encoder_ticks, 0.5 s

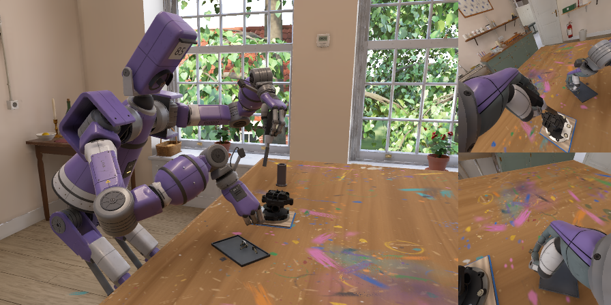R joints 79 42 -47 118 37 -91 108, 550 -121 828, 14 51 -85, 73 -63 -26, 0, tips 18 39 106, 19 54 107, 6 45 62, -10 43 56. L joints 114 46 -50 106 88 -79 22, 532 95 1049, -3 -23 -97, -78 61 -12, 21, tips 15 -30 123, 24 -67 125, 6 -65 124, -10 -43 56. Torso joints 317. Base. Camera 816 -1068 1256, -34 91 -22, 94 34 -1
2941,2522,1508,3392,2467,1009,3272,0,18,39,106,19,54,107,6,45,62,-10,43,56,3347,2576,1479,3257,3048,1152,2302,21,15,-30,123,24,-67,125,6,-65,124,-10,-43,56,317,0,0,2048

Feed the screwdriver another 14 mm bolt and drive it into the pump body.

2859,2539,1559,3441,2454,1247,3278,0,18,44,103,20,48,104,6,45,62,-10,42,56,3306,2604,1499,3232,3036,1196,2474,6,20,-68,105,20,-45,117,5,-50,117,-10,-42,56,318,0,0,2048
